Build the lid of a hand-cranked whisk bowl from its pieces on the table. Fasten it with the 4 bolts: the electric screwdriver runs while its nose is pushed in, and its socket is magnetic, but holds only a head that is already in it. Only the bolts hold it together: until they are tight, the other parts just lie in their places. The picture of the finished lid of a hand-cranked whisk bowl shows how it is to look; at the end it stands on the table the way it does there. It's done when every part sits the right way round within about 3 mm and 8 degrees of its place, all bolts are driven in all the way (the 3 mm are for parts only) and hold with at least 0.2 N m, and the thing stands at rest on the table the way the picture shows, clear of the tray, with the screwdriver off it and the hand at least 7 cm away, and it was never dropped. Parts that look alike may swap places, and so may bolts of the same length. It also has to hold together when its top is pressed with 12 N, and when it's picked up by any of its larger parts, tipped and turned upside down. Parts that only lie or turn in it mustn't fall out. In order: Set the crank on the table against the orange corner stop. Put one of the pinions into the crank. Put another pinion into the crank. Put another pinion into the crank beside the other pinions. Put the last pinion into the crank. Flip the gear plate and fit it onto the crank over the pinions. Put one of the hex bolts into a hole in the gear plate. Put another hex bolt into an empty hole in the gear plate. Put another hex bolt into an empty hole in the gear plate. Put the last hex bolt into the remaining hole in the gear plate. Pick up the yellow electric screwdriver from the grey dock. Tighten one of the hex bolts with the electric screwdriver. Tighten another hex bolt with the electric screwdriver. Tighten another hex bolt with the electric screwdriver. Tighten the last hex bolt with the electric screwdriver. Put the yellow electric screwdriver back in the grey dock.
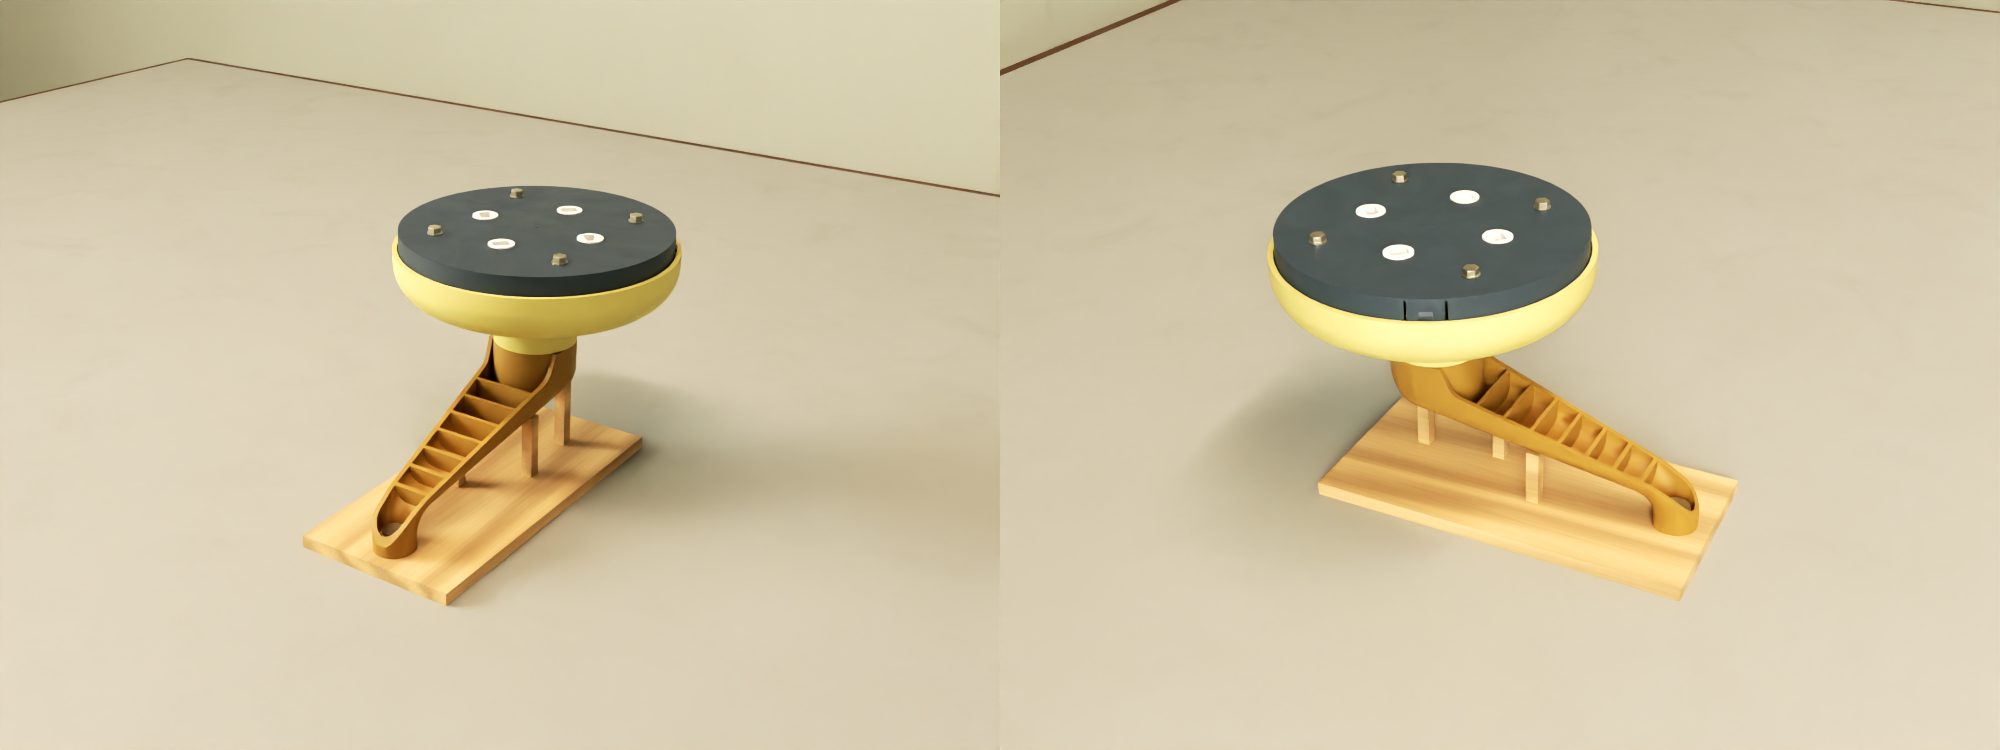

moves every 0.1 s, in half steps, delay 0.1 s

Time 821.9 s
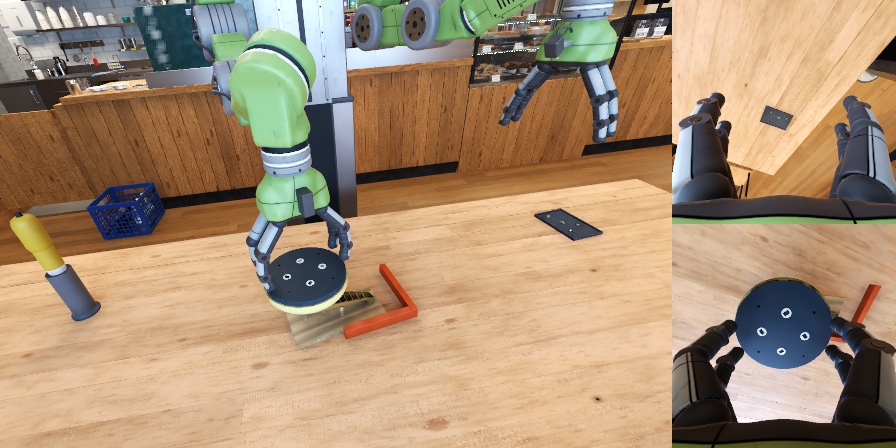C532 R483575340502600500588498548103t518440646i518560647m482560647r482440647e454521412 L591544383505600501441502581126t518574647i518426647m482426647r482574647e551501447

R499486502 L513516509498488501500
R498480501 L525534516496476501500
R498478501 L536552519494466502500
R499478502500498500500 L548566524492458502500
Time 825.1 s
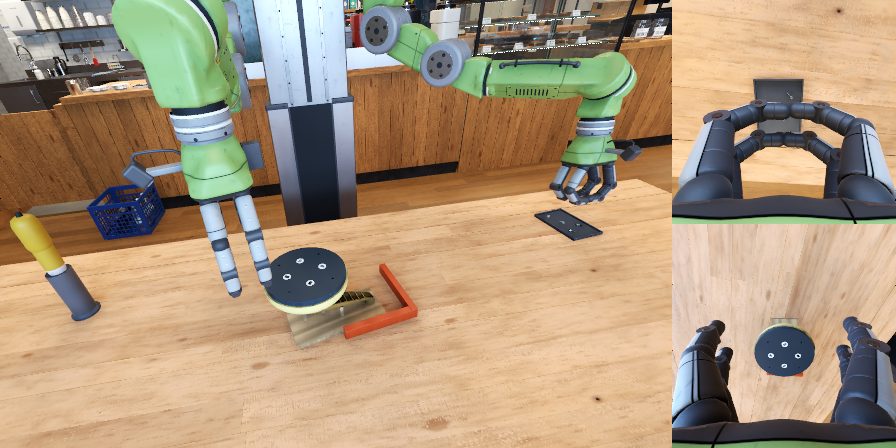C532 R466561332500600503461497592126t518426646i518574647m482574647r482426647e447518405 L631594400504599486402501478000t518511626i518498623m482494626r482506626e564522456

hold
hold
Li500498501m500498501
hold
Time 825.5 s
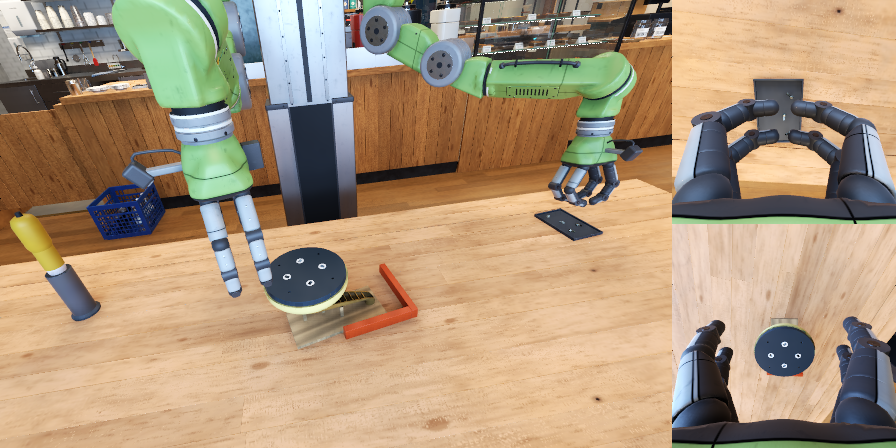C532 R466561332500600503461497592126t518426646i518574647m482574647r482426647e447518405 L631594400504599486402501478012t518514631i518486630m482487630r482513630e564522456

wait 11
R497502503
R497508503 L498496501
R499518502e501520498 Le500516500
R499526502e501532498 Le500526500
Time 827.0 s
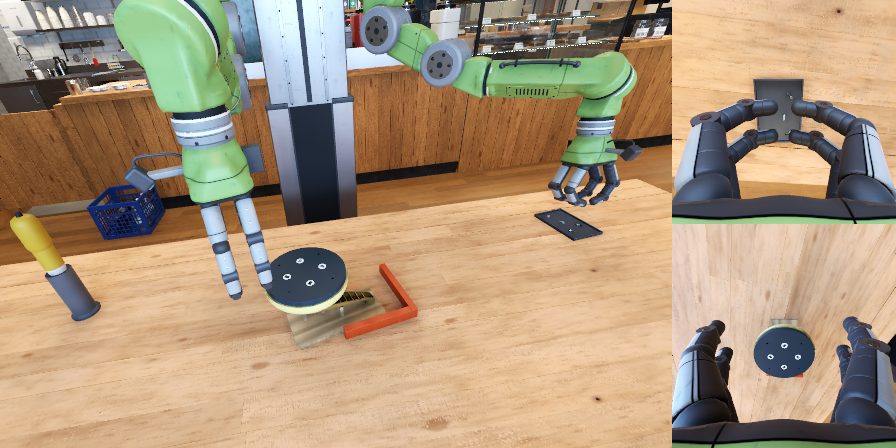C532 R466564332500600503461497592126t518426646i518574647m482574647r482426647e447520405 L631594400505599485402501478013t518514631i518486631m482486630r482514630e564523456

R498530501e501534498 L497498503e500526500
R498528501e501530498 Le501520498
R497528503
R497520503e500522500 L498498501e503514497
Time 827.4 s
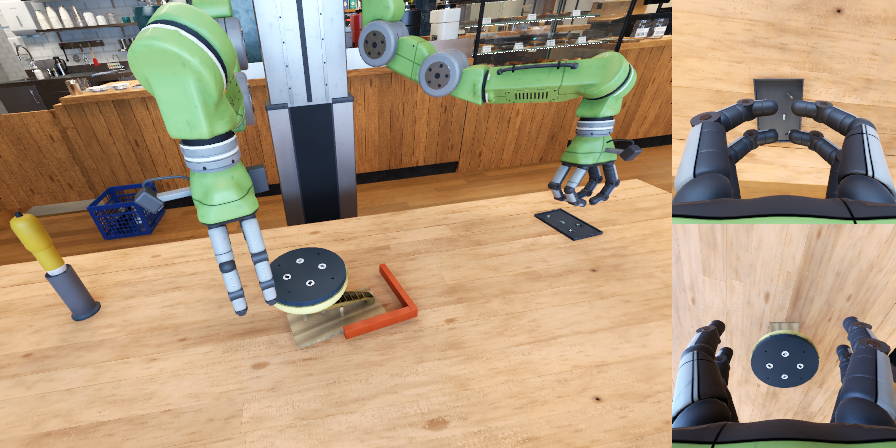C532 R466571332500600503461497592126t518426646i518574647m482574647r482426647e447527405 L631594400505599486402501478013t518514631i518486631m482486630r482514630e563528456

R499510502
hold
hold
hold
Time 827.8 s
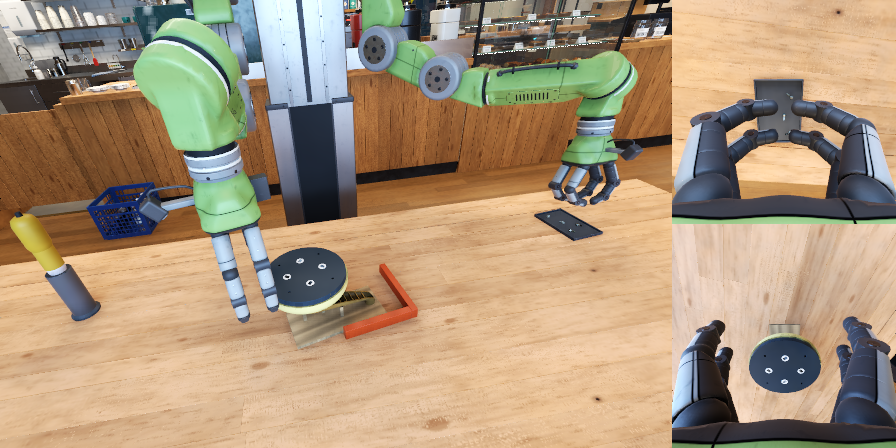C532 R466572332500600503461497592126t518426646i518574647m482574647r482426647e447529405 L631594400505599486402501478013t518514631i518486631m482486630r482514630e563529456

hold
hold
hold
hold
hold
hold
R497498503
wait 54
R498496501 L499508502
R498490501 L499524502
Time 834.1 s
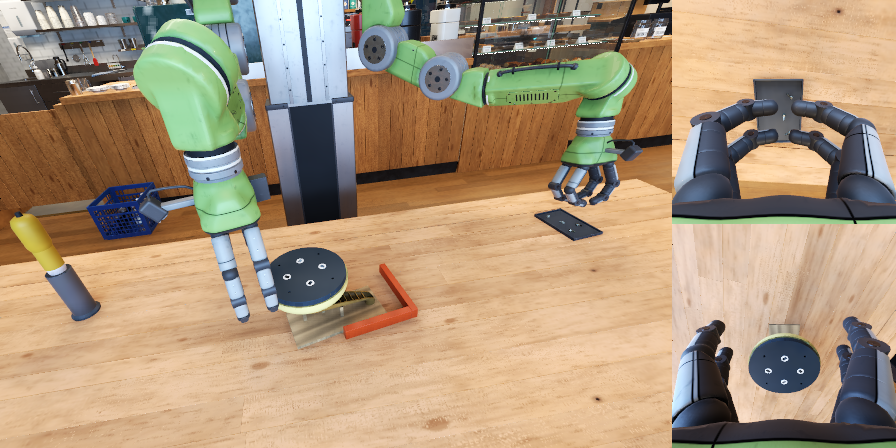C532 R466572332500600503461497592126t518426646i518574647m482574647r482426647e447529405 L631595400504599486402501478013t518514631i518486631m482486630r482514630e563529456

R499486502 L498532501
R499486502 L496534501
R499488502 L496526501
hold
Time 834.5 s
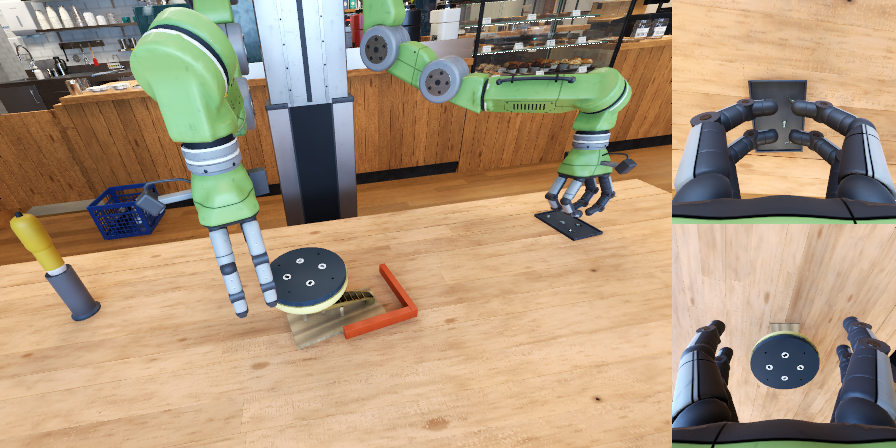C532 R466569332500600503461497592126t518426646i518574647m482574647r482426647e447528405 L631602400504599486402501478013t518514631i518486631m482486630r482514630e564531456

hold
hold
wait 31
L499500502
L499504502
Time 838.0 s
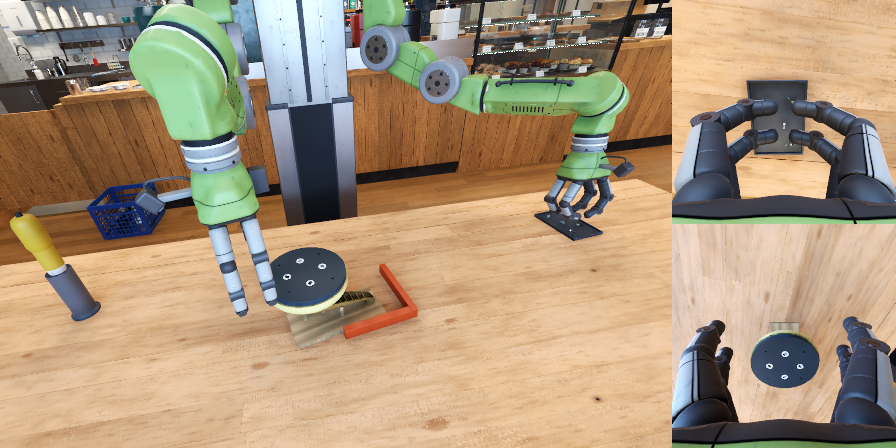C532 R466569332500600503461497592126t518426646i518574647m482574647r482426647e447527404 L631603400504599486402501478013t518514631i518486631m482486630r482514630e563531456

L498510501
L496518499
L496524499500502500500
L498524501
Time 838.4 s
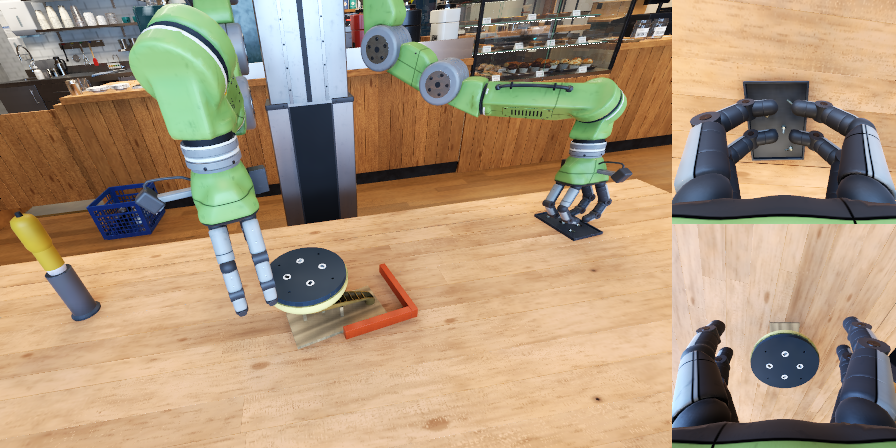C532 R466569332500600503461497592126t518426646i518574647m482574647r482426647e447527404 L631606399504599486402501478013t518514631i518486631m482486630r482514630e564532455

L498518501498502499500
L498512501
L498506501
hold
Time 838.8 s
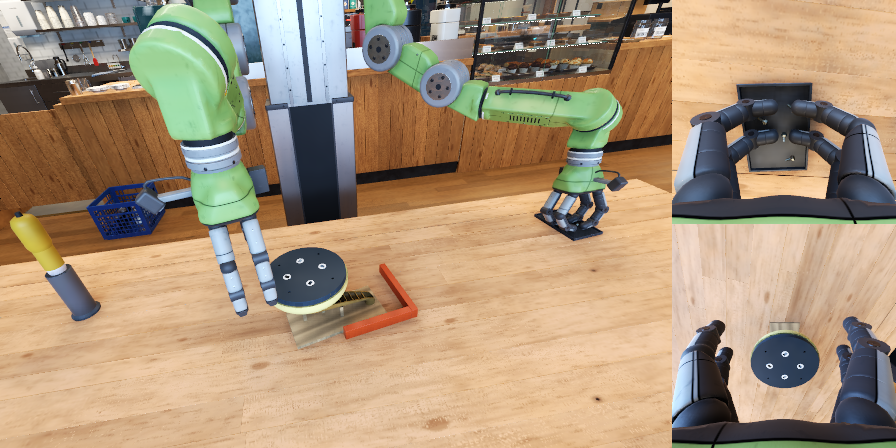C532 R466569332500600503461497592126t518426646i518574647m482574647r482426647e447527404 L631610399504599485402501480013t518514631i518486631m482487630r482514630e564533455

hold
Lm500499501
Lr500501501
hold
hold
Lm500498502
hold
hold
hold
Lr500502501
hold
hold
Lr500502502
Lm500497502
hold
hold
Lm500497502
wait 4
Lm500497503
hold
hold
L497502503
L497502503500498500500
L497500503
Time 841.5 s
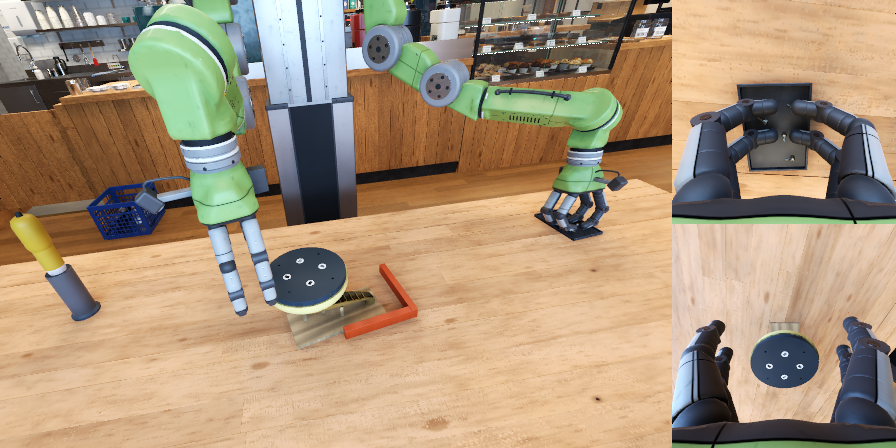C532 R466569332500600503461497592126t518426646i518574647m482574647r482426647e447527404 L631610399505599485402501479013t518514631i518486631m482486631r482514631e564533455

L497500503500498500500m500497502
Lr500501500
Lm500497501
hold
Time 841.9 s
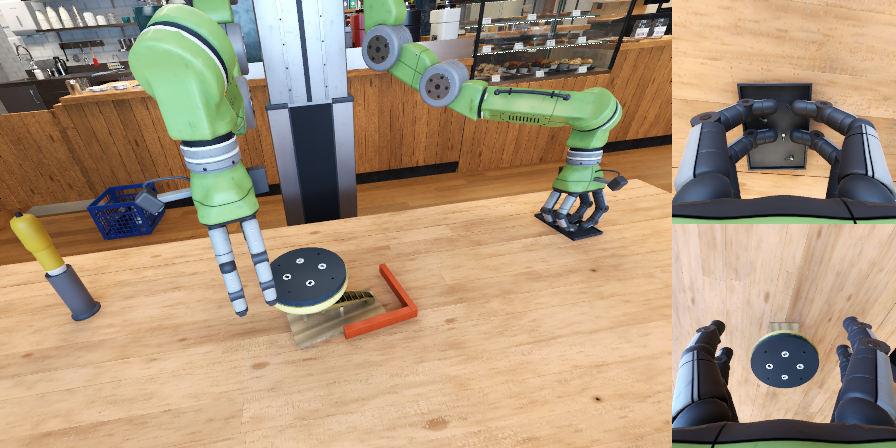C532 R466569332500600503461497592126t518426646i518574647m482574647r482426647e447527404 L631610399505599485402501478013t518514631i518486631m482485631r482515631e564533455

Lr500500499
L497500503m500498501r500499499
hold
hold
Lm500499501
hold
hold
Lm500500501
hold
hold
hold
Lm500500501
Lm500501500
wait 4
